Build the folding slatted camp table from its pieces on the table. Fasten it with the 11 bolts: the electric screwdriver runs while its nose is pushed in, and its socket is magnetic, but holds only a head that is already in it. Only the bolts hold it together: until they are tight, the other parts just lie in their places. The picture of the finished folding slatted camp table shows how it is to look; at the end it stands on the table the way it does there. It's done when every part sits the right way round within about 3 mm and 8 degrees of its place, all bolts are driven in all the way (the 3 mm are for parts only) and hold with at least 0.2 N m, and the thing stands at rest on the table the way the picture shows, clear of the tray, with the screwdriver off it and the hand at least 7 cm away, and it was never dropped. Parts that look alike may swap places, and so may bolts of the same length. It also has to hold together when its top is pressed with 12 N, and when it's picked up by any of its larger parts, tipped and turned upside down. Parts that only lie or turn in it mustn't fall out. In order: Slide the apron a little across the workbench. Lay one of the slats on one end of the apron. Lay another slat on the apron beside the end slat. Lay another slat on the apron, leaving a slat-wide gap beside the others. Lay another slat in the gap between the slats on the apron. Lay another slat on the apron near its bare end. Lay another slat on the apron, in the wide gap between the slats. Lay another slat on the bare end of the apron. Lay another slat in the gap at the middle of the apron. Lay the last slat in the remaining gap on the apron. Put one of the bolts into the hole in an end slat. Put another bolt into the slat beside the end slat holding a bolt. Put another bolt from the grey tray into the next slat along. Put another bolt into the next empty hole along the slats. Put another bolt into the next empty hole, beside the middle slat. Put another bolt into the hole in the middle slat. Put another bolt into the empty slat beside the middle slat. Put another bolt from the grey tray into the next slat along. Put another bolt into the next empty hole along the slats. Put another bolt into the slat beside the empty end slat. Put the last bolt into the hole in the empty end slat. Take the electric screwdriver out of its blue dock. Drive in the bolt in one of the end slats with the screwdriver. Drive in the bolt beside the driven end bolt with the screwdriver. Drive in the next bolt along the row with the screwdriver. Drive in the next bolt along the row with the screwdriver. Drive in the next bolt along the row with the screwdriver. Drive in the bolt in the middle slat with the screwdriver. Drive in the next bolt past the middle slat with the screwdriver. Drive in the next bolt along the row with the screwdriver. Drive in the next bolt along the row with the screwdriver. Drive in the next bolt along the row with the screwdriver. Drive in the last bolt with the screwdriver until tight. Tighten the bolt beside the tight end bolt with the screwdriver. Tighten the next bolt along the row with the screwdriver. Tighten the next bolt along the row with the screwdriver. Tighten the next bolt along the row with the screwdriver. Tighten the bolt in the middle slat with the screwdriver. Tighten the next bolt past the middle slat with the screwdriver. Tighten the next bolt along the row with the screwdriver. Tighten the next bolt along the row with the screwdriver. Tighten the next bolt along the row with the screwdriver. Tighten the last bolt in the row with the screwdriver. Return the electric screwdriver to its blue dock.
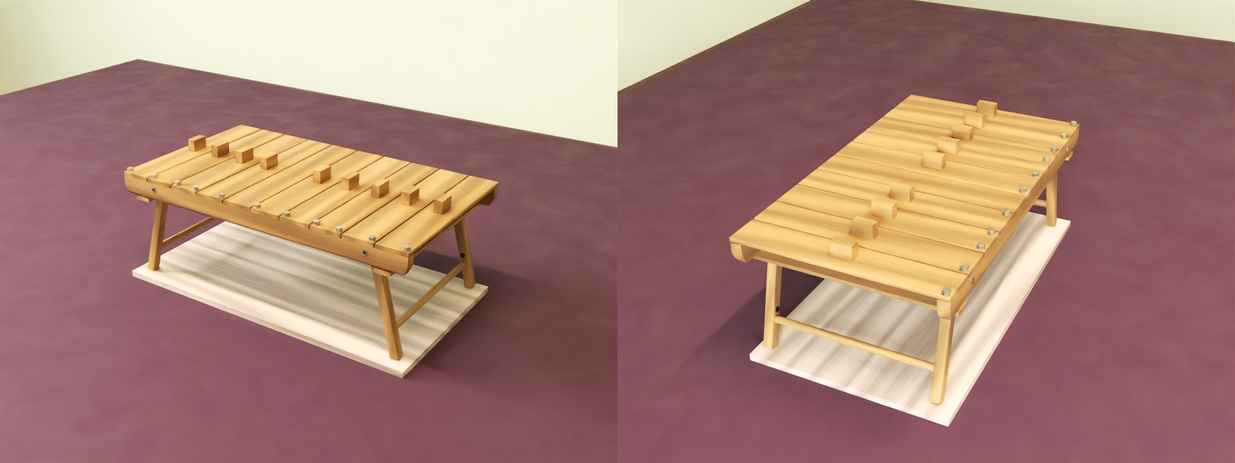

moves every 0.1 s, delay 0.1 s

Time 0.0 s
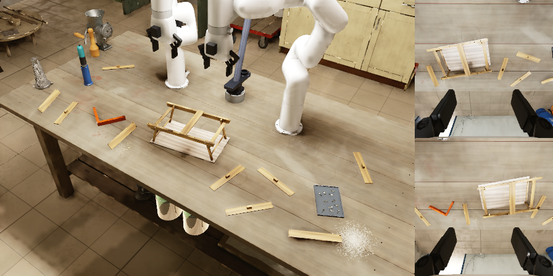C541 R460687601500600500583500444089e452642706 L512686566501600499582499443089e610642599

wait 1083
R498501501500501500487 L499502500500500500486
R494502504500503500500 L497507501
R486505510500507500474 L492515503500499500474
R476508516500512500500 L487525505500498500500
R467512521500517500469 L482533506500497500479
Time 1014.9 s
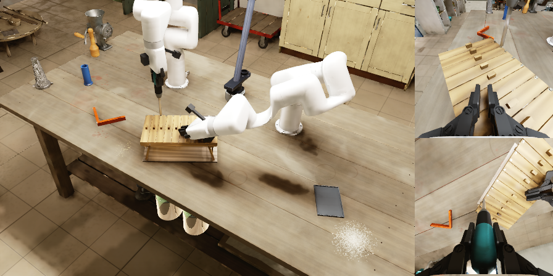C541 R452710585500600500552500415031e462641691 L477748554426549545552500586012e612673542

R500503500
R500504501
R501505501
R502505501500500501500
R503505500501500502500
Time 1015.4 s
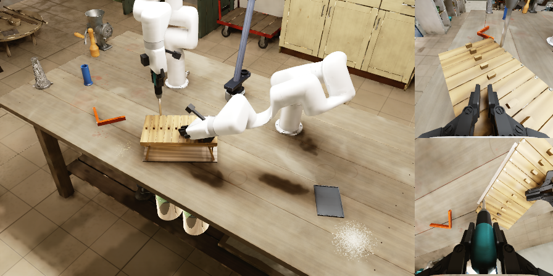C541 R452710585500600500552500415031e462641692 L477748554426549545552500586012e612673542

R504505499501500502500
R503505499502500502500
R503506500
R502507501
R500508501
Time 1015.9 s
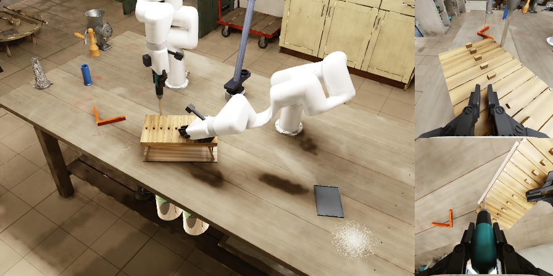C541 R453710584497600501552502415031e462641690 L477748554426549545552500586012e612673542

R499508502
R500509503
R501510503
hold
R500511503
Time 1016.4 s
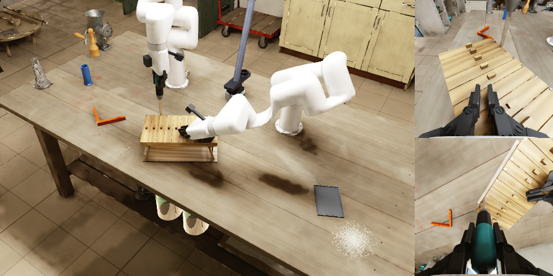C541 R453711584496600500552502415031e462641691 L477748554426549545552500586012e612673542

hold
hold
hold
hold
hold
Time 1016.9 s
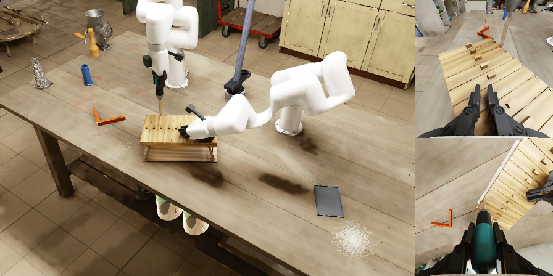C541 R453712585497600500552502415031e462641691 L477748554426549545552500586012e612673542

hold
hold
hold
hold
hold
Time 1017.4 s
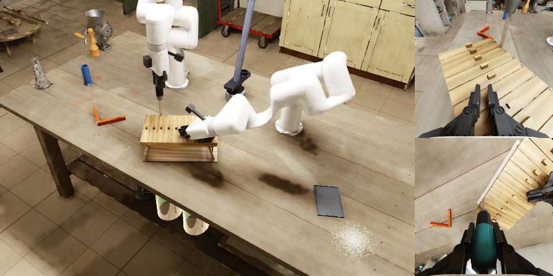C541 R453712585497600500553502415031e462641691 L477748554426549545552500586012e612673542

hold
hold
hold
hold
hold
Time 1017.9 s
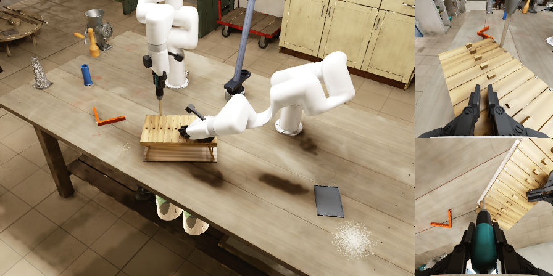C541 R453712585497600500552502415031e462641691 L477748554426549545552500586012e612673542

hold
hold
hold
hold
hold
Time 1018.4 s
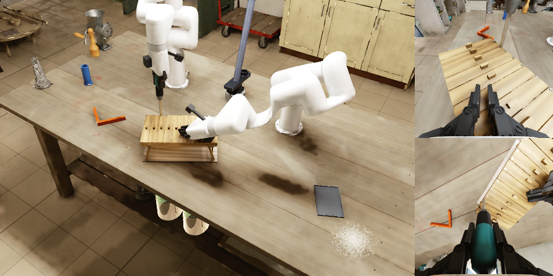C541 R453712585497600500552502415031e462641691 L477748554426549545552500586012e612673542

hold
hold
hold
hold
hold
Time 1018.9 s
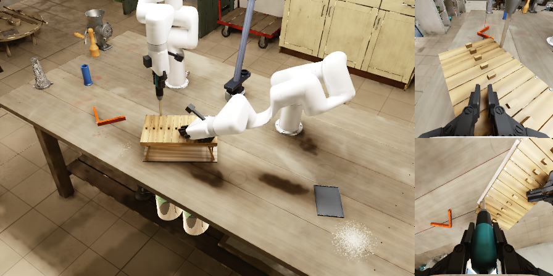C541 R453712585497600500552502415031e462641691 L477748554426549545552500586012e612673542

hold
hold
hold
hold
hold
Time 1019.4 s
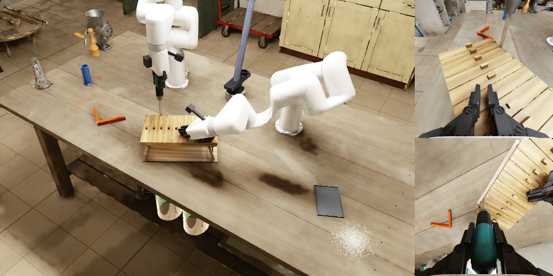C541 R453712585497600500552502415031e462641691 L477748554426549545552500586012e612673542

hold
hold
hold
hold
R499505502501500499500
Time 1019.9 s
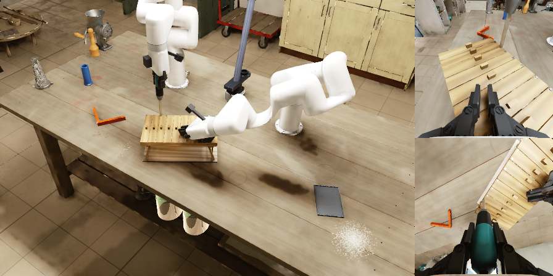C541 R453712585497600500552502415031e462641691 L477748554426549545552500586012e612673542

R497502502501500498500
R496499501500500497500
R497498501
R498496500500500499500
R499494500
